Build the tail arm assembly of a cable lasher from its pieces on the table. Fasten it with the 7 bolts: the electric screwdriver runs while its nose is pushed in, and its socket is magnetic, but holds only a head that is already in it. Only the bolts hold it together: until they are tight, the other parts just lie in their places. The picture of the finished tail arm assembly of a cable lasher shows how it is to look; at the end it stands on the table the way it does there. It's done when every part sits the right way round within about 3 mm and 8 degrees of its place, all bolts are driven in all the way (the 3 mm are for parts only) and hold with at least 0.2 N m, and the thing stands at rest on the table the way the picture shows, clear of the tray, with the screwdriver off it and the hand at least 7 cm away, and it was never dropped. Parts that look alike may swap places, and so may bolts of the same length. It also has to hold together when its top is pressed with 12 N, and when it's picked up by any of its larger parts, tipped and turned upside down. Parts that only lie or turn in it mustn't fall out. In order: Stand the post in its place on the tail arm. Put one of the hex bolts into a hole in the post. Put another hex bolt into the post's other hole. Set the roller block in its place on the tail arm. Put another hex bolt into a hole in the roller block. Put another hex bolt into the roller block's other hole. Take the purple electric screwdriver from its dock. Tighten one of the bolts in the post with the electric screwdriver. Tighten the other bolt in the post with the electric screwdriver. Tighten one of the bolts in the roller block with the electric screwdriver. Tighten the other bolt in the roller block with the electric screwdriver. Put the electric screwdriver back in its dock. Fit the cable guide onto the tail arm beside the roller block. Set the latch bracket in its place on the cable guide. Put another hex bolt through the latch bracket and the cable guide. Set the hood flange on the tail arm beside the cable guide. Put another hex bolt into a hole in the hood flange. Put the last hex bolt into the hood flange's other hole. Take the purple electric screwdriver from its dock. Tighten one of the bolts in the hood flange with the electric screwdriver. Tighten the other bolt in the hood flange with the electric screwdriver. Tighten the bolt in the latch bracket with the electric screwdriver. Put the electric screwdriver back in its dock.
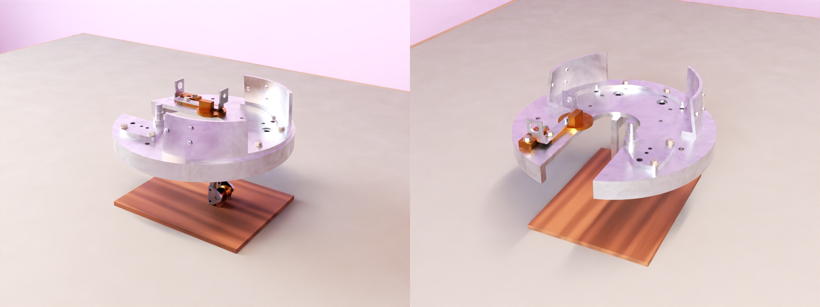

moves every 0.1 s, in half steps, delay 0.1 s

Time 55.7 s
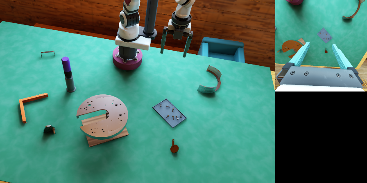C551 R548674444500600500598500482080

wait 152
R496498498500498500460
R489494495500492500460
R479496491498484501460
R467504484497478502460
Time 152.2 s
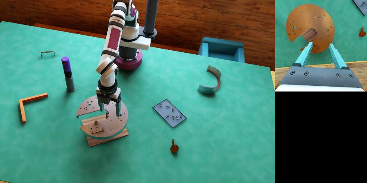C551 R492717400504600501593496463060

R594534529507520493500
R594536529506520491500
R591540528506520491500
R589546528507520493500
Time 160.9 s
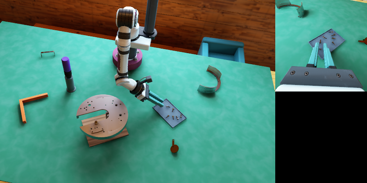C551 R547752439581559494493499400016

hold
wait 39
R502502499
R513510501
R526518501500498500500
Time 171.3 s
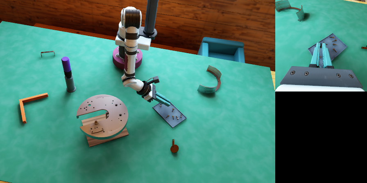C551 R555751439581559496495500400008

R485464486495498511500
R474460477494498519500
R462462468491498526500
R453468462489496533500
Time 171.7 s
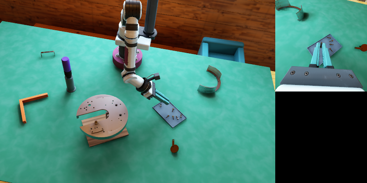C551 R552745436576565494496496400008

R448474458490496537500
R445476458491498536500
R444476456492498537500
R443478455492496537500
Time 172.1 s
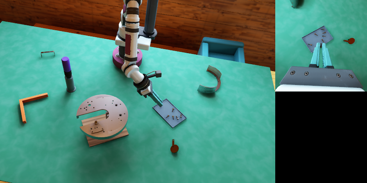C551 R541738428558581491500489401008

R442478453493496539500
R437478454495496538500
R435478453496498540500
R432478453496498540500
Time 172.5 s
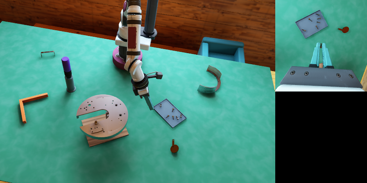C551 R527732417532594488508485401008

R432478453497496541500
R429476452499496540500
R424476451501498539500
R419478452502498540500
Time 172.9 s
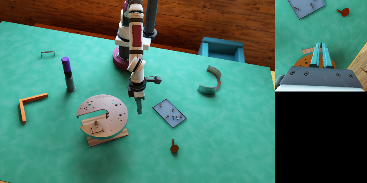C551 R515727408509599488513487402008

R417478453503496539500
R416478454505496541500
R414480456506498540500
R414484456506498540500
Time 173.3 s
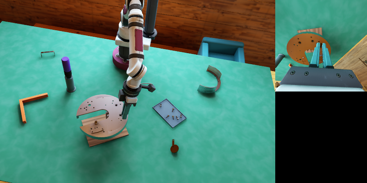C551 R495721397478597491519495402008

R420498461506496535500
R436520469504496527500
R457534481503498518500
R480534492
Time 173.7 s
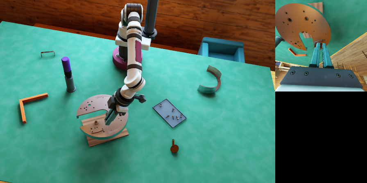C551 R481722390460591494521503402008

R494526499
R501514502
hold
hold
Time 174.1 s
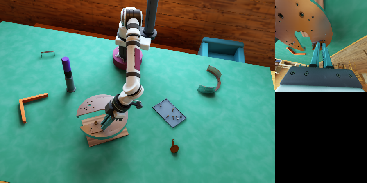C551 R479727389456590494521504402008

hold
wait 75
R500500500501500502500
hold
R499502498501500502500
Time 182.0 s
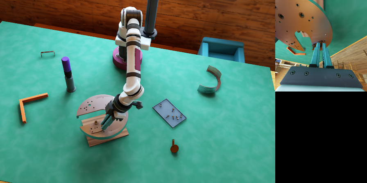C551 R479727389456590495521505402008

hold
R500500500500500503500
R500504500
R500506500
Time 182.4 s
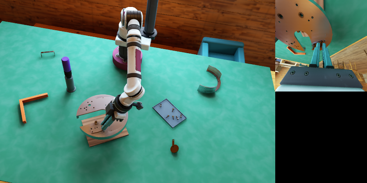C551 R479727389455589495521505402008

R500506500
R500506500
hold
R499506498
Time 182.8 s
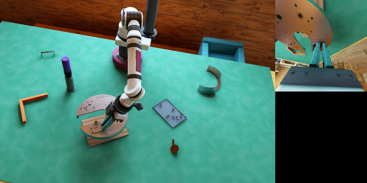C551 R479728389454589495521505402008

R499508498
R500508500
hold
hold
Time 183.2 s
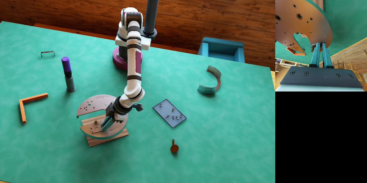C551 R479729389455589495521505402008

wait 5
R500502500
hold
R500504500
hold
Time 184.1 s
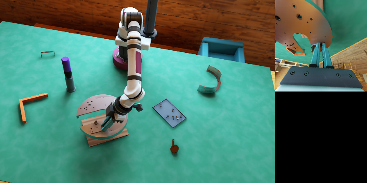C551 R479730389455589495521505402008

R500500500500500500515
R500500500500500500508
hold
hold
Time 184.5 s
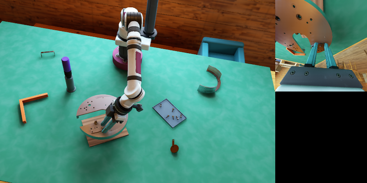C551 R479730389455589495521505402016

hold
hold
R503494500
R508480501
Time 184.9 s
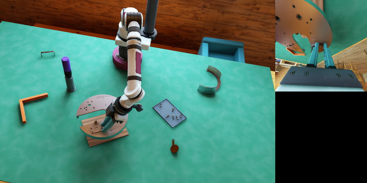C551 R479730389455589495521505402016

R516470501
R518464502
R516470501
R508484501
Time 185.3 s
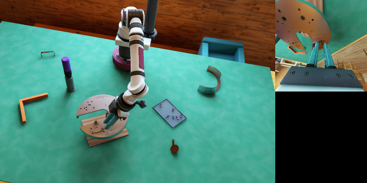C551 R482723389455589495521505402016

hold
hold
hold
hold
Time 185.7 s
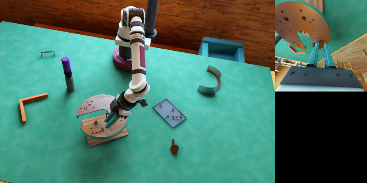C551 R483722389455589495521505402016

hold
hold
hold
hold
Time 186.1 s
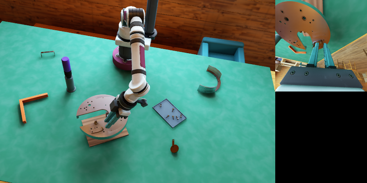C551 R483722389455589495521505402016

hold
hold
hold
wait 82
R507496503
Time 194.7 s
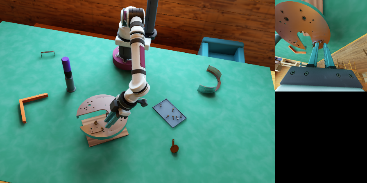C551 R483722389455589495521505402016

R520490508498498501500
R542490517498494504500
R560494526500490507500
R576504534499488508500
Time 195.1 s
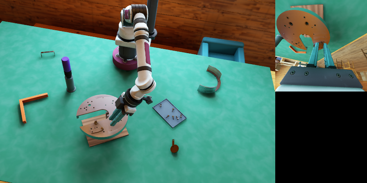C551 R491721392452587492525505403016

R589512542497486510500
R594518546497484510500
R594524549497484510500
R594528549497484510500
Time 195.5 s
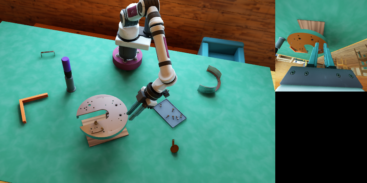C551 R510724402447583484535504407016

R591530548495484511500
R591534548495484511500
R588536548494484509500
R588540548494484509500
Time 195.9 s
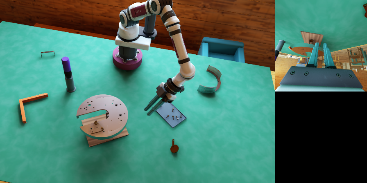C551 R530731412442577473546504411016

R588542548494482509500
R585546547494482509500
R583548544491482509500
R575550540492484506500
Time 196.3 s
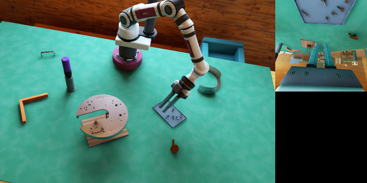C551 R548740422441571461557503418016

R565550532493486505500
R548544522497490502500
R529534513498494501500
R515522507
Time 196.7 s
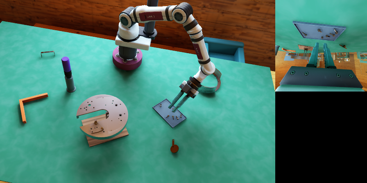C551 R558748427442567454563502422016

hold
hold
R500502500
hold
hold
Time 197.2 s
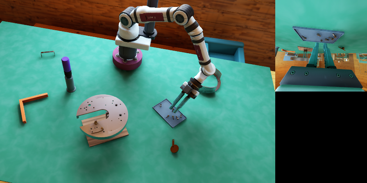C551 R559750428442567454563502422016

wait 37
R498502497
R489512491
R482522486500498500500
R481524484
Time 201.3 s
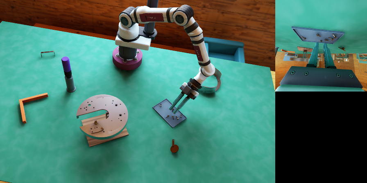C551 R558752427442567454563502422016

R485518486
R490512490
R494508495
R495506496
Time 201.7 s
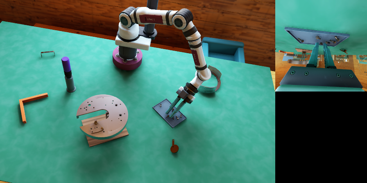C551 R555756424442567454564502423016

R495504496
hold
R499504498
R499504498500500500484
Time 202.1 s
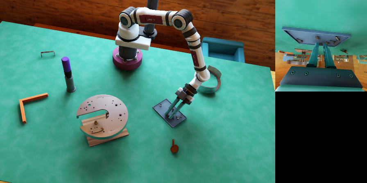C551 R554756423442567453564501423016

hold
hold
hold
hold
hold
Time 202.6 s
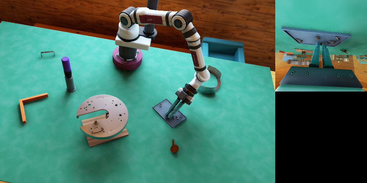C551 R554756423442567453564501423008

hold
R500496500
R500486500
R500474500
R500468500
R500474500
